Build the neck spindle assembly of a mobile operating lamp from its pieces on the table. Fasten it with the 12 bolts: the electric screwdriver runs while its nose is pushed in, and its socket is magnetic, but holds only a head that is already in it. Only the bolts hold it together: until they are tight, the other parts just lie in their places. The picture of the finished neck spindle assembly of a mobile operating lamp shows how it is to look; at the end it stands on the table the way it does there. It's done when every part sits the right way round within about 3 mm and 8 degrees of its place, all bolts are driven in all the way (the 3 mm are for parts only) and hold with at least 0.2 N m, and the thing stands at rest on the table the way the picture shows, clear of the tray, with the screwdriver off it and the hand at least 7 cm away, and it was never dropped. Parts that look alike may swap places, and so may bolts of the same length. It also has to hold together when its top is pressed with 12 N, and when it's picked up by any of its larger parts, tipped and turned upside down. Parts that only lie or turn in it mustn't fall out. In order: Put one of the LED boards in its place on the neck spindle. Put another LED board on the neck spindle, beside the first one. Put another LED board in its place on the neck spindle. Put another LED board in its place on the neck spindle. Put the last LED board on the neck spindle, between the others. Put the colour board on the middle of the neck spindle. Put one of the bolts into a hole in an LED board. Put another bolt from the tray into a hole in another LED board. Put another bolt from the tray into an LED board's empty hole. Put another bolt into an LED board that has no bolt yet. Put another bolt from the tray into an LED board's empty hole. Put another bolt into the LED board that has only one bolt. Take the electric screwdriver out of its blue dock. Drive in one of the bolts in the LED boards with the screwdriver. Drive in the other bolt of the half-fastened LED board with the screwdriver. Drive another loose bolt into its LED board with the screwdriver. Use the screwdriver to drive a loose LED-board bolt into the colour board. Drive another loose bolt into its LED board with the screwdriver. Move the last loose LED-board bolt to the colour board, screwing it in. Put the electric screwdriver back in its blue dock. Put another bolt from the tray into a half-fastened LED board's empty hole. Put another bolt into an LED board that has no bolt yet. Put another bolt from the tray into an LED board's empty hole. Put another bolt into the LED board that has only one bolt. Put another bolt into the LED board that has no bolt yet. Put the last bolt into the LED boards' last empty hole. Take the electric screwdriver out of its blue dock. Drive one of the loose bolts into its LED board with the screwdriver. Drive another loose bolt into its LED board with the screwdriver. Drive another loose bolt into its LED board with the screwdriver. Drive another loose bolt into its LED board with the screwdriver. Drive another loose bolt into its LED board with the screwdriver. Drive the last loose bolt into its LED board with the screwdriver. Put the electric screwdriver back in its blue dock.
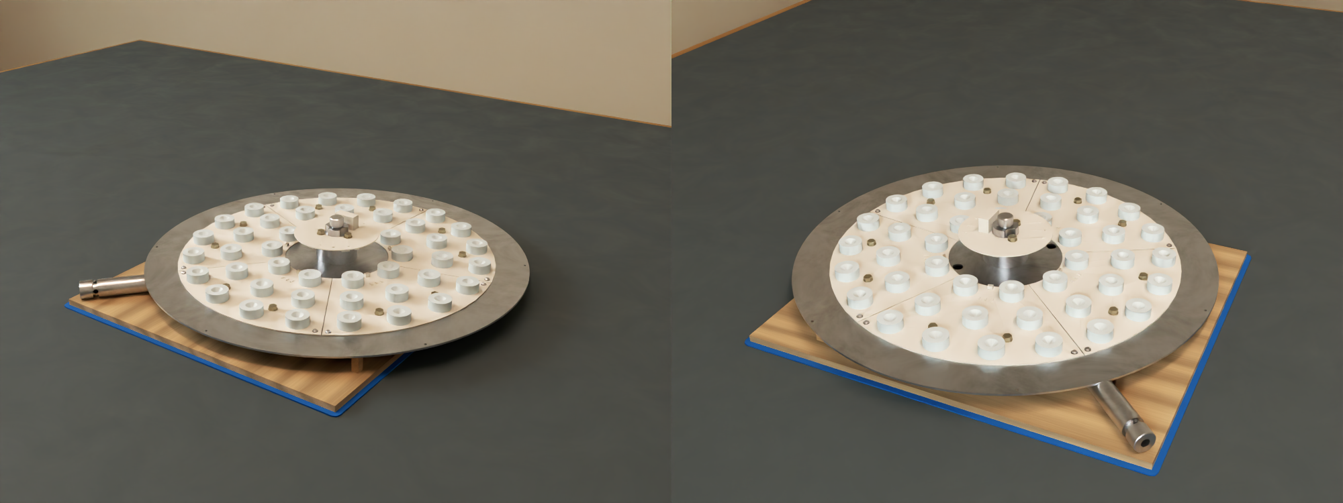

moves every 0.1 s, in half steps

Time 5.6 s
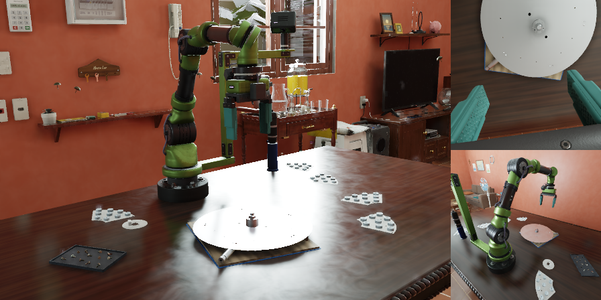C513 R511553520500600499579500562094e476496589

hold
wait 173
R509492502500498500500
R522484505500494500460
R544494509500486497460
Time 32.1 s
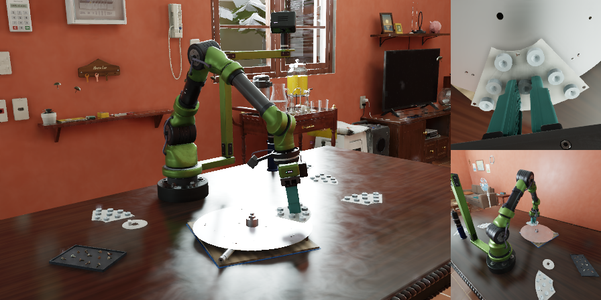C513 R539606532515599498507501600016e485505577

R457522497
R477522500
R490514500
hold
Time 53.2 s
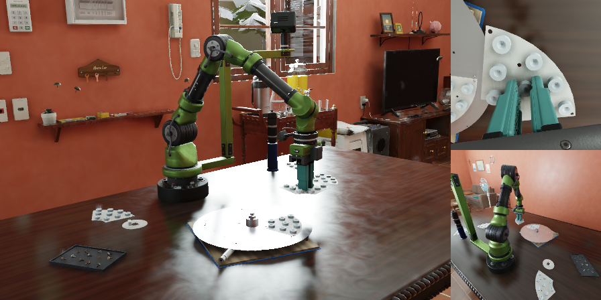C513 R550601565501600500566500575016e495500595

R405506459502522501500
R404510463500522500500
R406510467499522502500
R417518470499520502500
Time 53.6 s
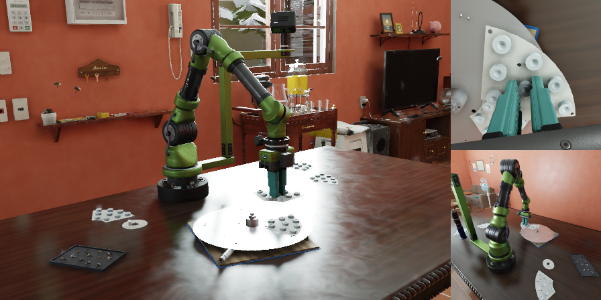C513 R530603557500600500578500563016e485496596

R435526476500518500500
R457530484502512501500
R479528491502506501500
R490520497
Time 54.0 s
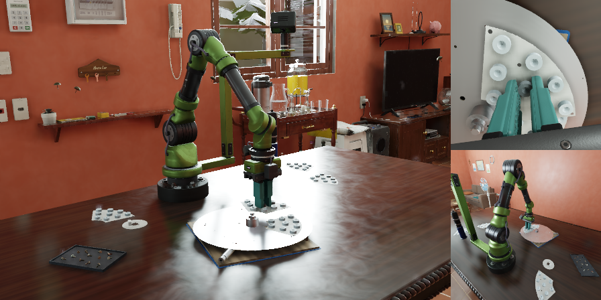C513 R522609554500600501582500557016e484496593

hold
hold
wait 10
R500502500
R503508500497500500500
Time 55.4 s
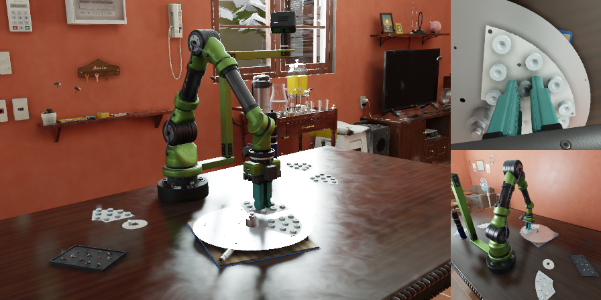C513 R522610554500600500582500557016e484497593

R503512500
R502514501
R500512503
R500510500
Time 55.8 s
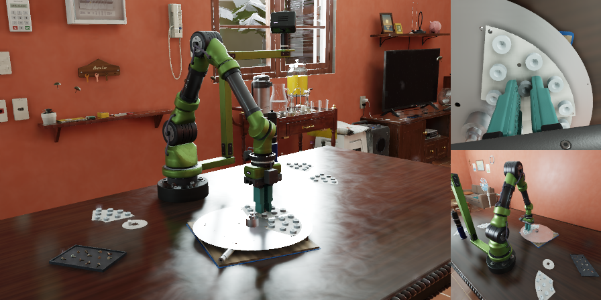C513 R522613554500600499582501557016e486498592

R500508500
R500506500
R500504500
R500504500
hold
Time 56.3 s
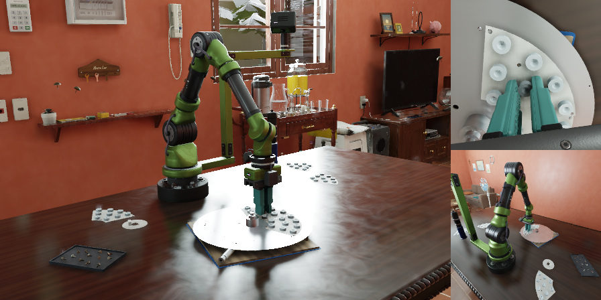C513 R522614554500600499582500557016e486498591

R500506500
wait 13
R500504500
R500502500
hold
hold
R502502501
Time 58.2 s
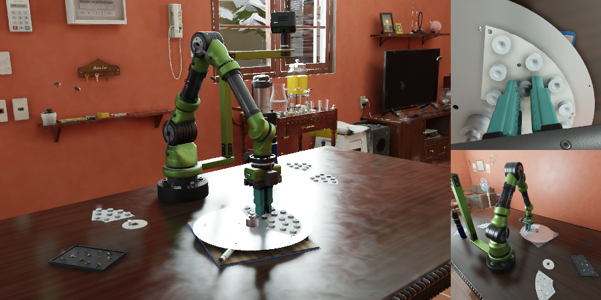C513 R522614554500600499582500557016e486498591

R502504501
hold
hold
hold
hold
hold
hold
hold
hold
hold
hold
hold
hold
hold
R500502500
hold
R500504500
hold
R499504502
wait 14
R499502502
hold
R499504502
hold
R498504499
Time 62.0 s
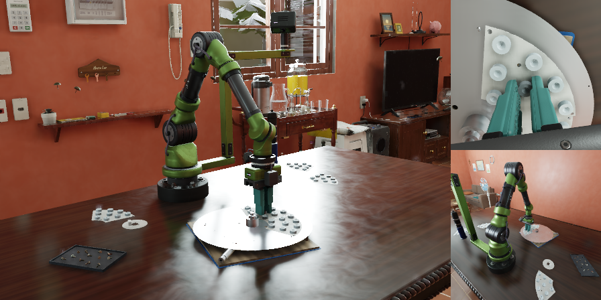C513 R522614554500600499582500557016e486498591

hold
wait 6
R498504499499500502514
R498504499499500502508
hold
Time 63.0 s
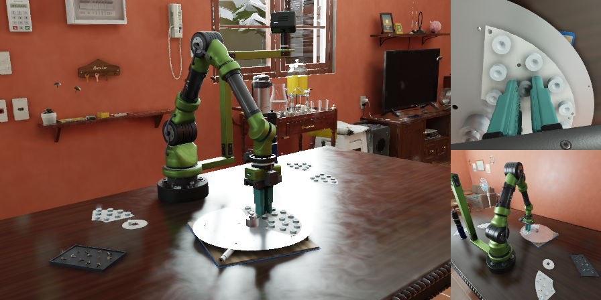C513 R522614554500600499582500557016e486498591

hold
hold
R500504500
hold
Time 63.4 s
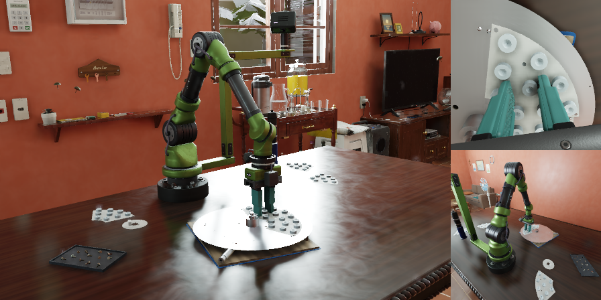C513 R522614554499600499582501557026e486498591

hold
hold
R499500502
R499496502
R500490500
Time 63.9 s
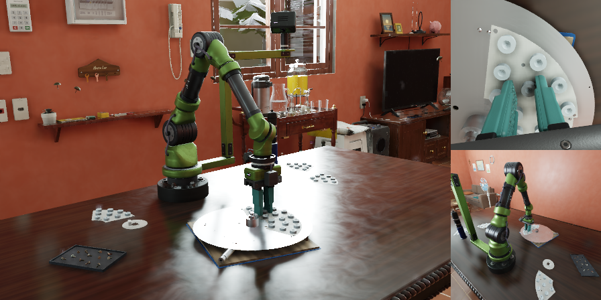C513 R522614554500600499582501557024e486498591

R501486498
R500486500
R500488500
hold
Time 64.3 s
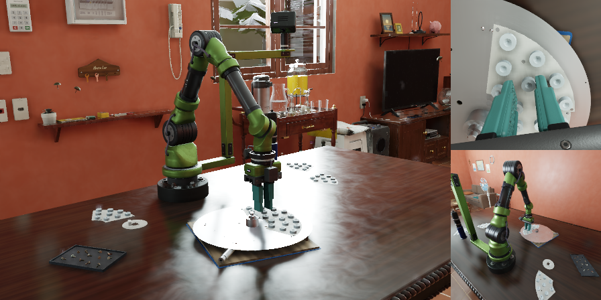C513 R522611554500600499582501557024e485497593

hold
hold
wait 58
R502500501501502498500
R505500504
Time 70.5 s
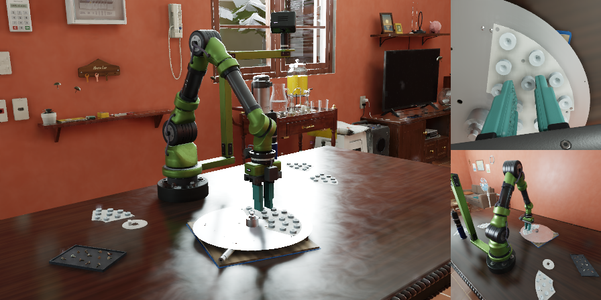C513 R522611554500600499583500556024e485497593

R505502504501502498500
R503506502
R502510501
R502510501
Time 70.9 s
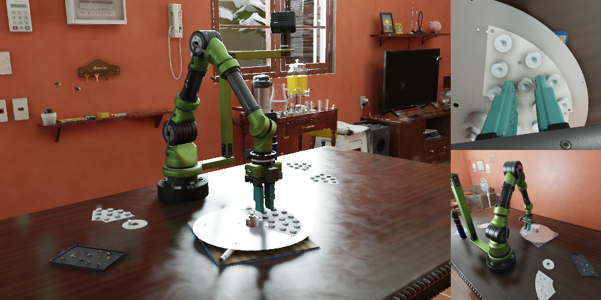C513 R523612555501600500583499556024e485497592

R500508500
R500506500
R500506500
R501504498
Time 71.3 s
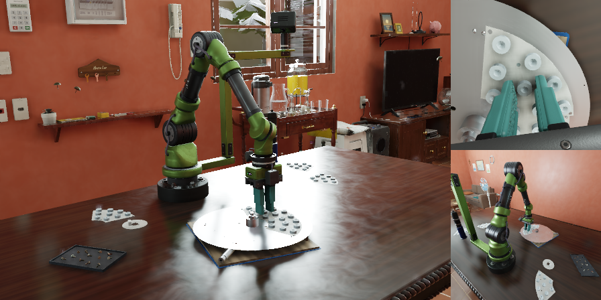C513 R523614555501600500583499556024e486498591

hold
hold
R500500500500500500476
hold
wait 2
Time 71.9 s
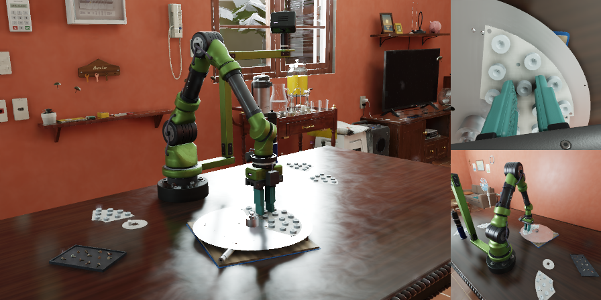C513 R523614555501600500583499556021e486498591

hold
hold
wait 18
R500498500
R500496500
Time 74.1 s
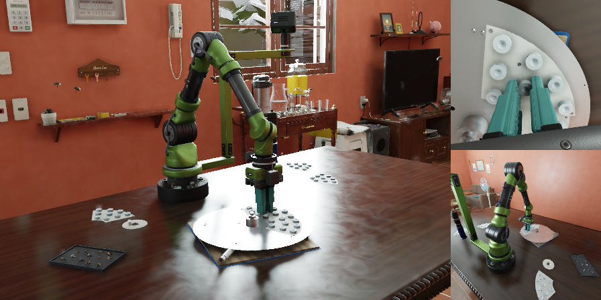C513 R523614555501600500583499556016e486498591

R497494500
R497494500
R496496499499498502500
R494498498
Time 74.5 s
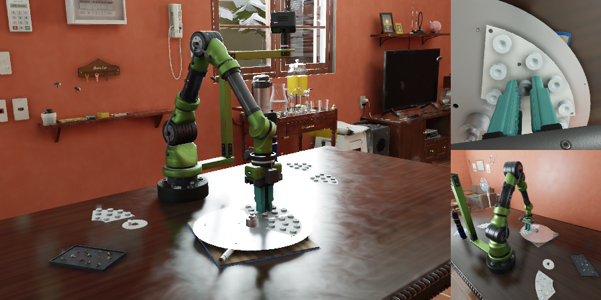C513 R522613555500600499583500556016e486498592

R497500498500498503500
R498502496
hold
R500502500
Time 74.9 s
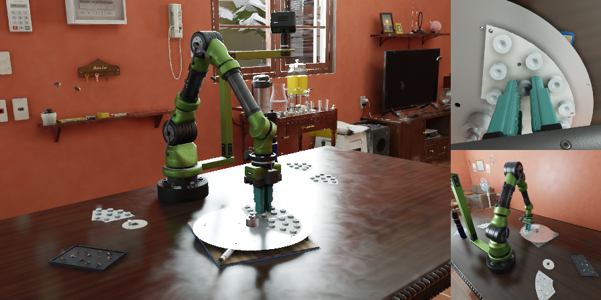C513 R522613554499600500582501557016e486498592

R500502500
R500502500
R500502500
R500504500
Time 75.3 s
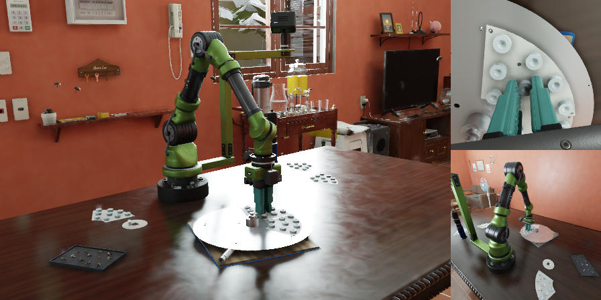C513 R522613554499600500582501557016e486498591

hold
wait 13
R501498498
hold
R498498499
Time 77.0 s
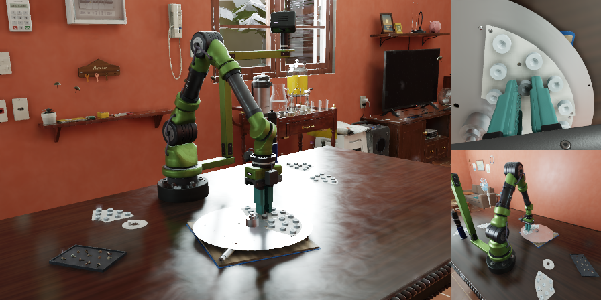C513 R522613554499600500582501557016e486498591

hold
hold
R500502500
hold
R500502500
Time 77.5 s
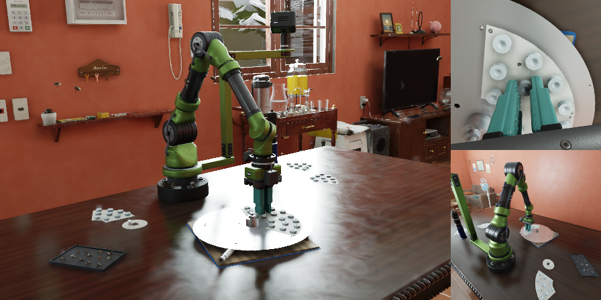C513 R522614554499600500582501557016e486498591

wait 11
R500500500500500500514
R500500500500500500509
hold
hold
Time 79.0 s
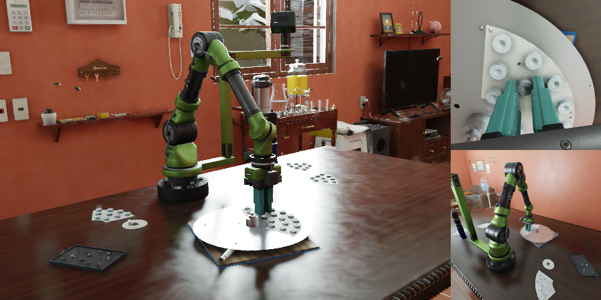C513 R522614554499600500582501557025e486498591

hold
hold
R499498502
R499496502
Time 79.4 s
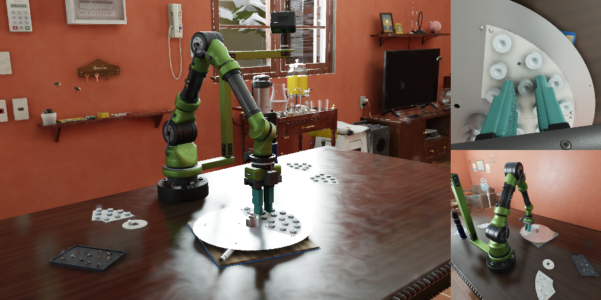C513 R522614554499600500582501557025e486498591

R500492500
R500486500
R501484498
R500486497
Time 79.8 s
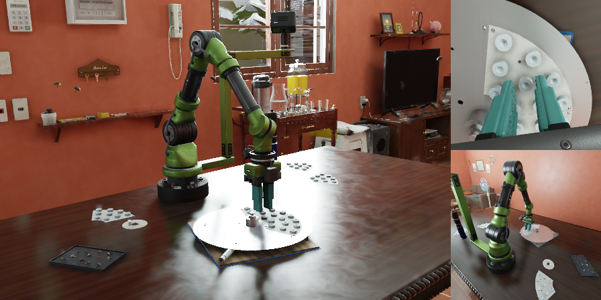C513 R522611554499600500582501557025e485497592

R498490499
hold
hold
hold
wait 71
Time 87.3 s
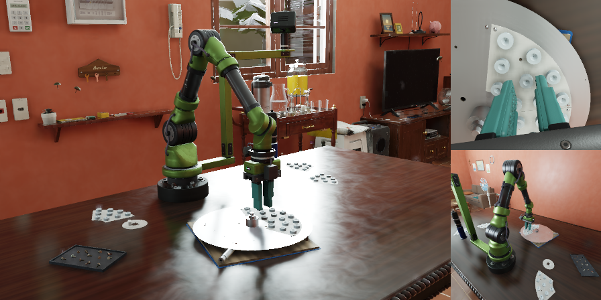C513 R522610554499600500582501557025e484497593

R497494500
R490482500500502500500
R473470499500506500500
R451464497501512498500
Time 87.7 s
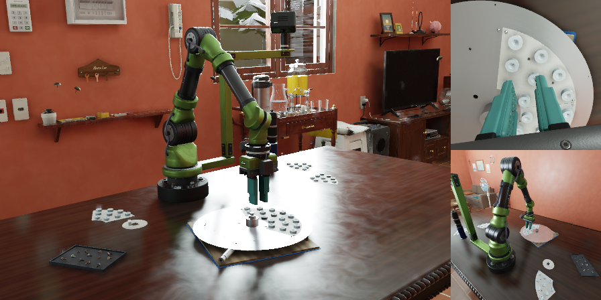C513 R517605554499600500584501554025e481495595

R430464498503518500500
R413470500503522500500
R405478501503524500500
R400484501503524500500
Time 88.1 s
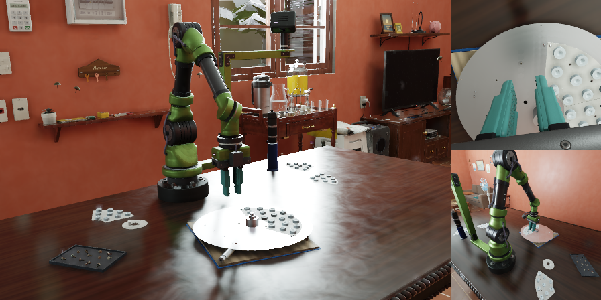C513 R498599554500600502592499539025e471490603

R399488502503524500500
R401490506504524501500
R401494509504524501500
R403498510504524501500
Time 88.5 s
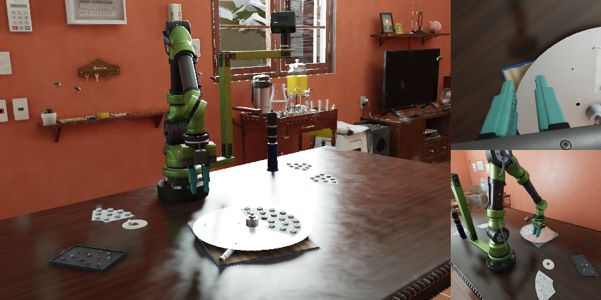C513 R476597555502600504598497522025e464489609

R403502513504524501500
R402502517504524501500
R404500521504524501500
R405500524503524502500
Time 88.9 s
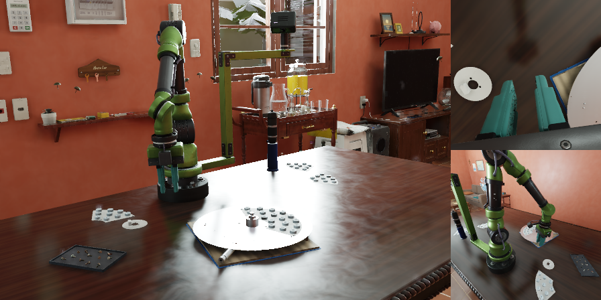C513 R455597559503600507600497503025e460488612

R402504527503524502500
R399506528504524501500
R400508530504526501500
R403510536505526504500
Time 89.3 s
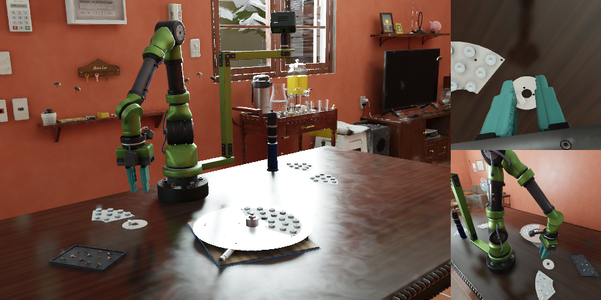C513 R433599566504600509599497484025e458488612

R406514538505524504500
R409520535506524502500
R417526531506524502500
R432534528503520502500
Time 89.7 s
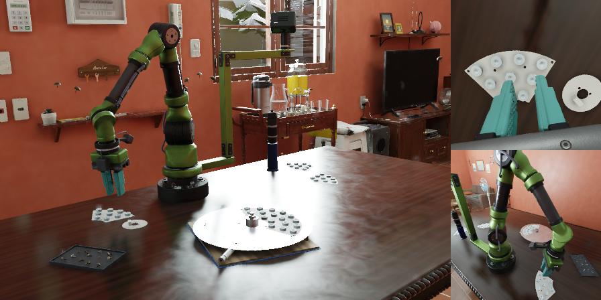C513 R414604574505599512594499466025e454490602

R451538523502514504500
R470534512500508503500
R488524503
R496512499
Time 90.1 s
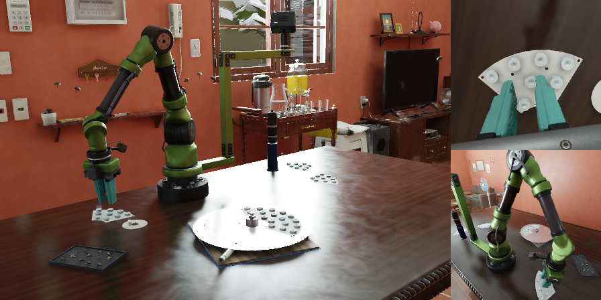C513 R409610576505599512592500461025e450493593

hold
R500500500
hold
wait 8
R501504498501500498500
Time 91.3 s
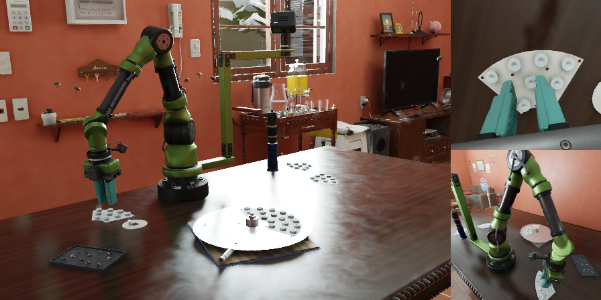C513 R409610576505599512592500461025e450493593

R504514495
R507522495503500500500
R508524496
R505522497
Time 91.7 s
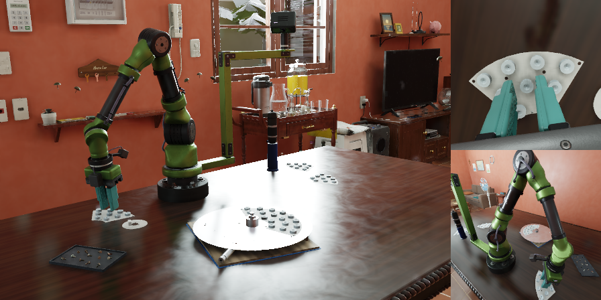C513 R410614575505599514592501461025e449495588

R501520498
R500516500
R500512500
R500508500
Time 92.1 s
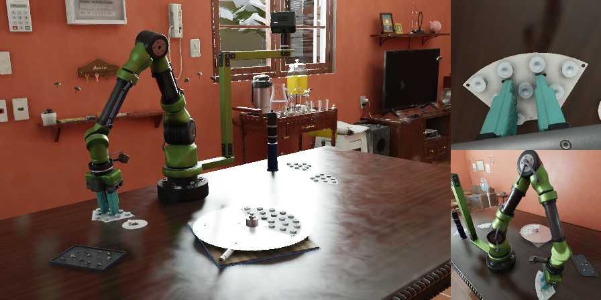C513 R410618575505599514592501461025e447497585

R503506500
hold
hold
R500500500500500500475
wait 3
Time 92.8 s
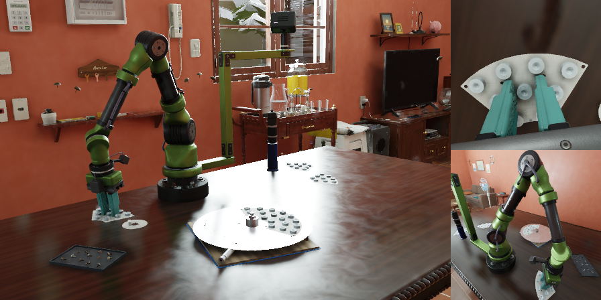C513 R410619575505599513592501461024e447497585

hold
hold
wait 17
R501486498
R502468497
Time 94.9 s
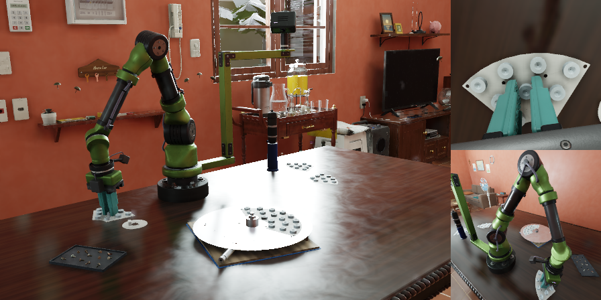C513 R410618575505599514592501461016e448497586

R519454489498490499500
R542448479498478499500
R565456469499470502500
R581466462497466500500
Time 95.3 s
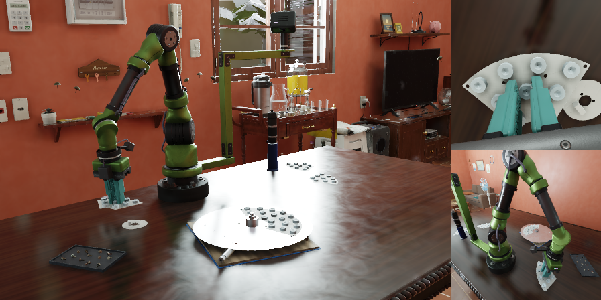C513 R419608571503599513597500475016e455491597

R587476461498462499500
R588482462498462499500
R588484462498462499500
R587484467500462500500
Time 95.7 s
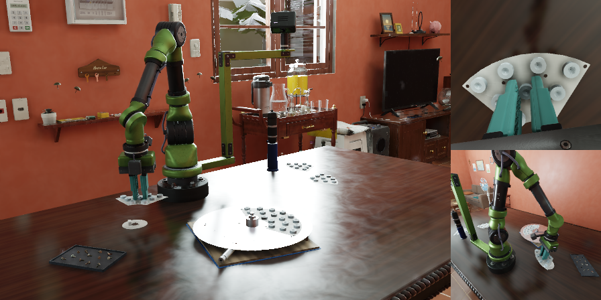C513 R438603562499599512600500504016e459489605

R588488470500462500500
R589494474498462499500
R593496476498462499500
R597496474500462500500
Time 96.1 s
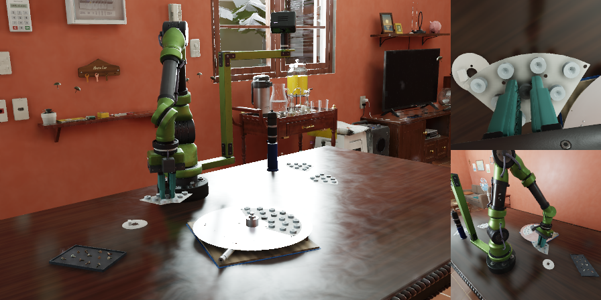C513 R456601557496599511596501529016e463489605

R598500475502462501500
R597504477502462501500
R594508480501464498500
R592514486501464498500
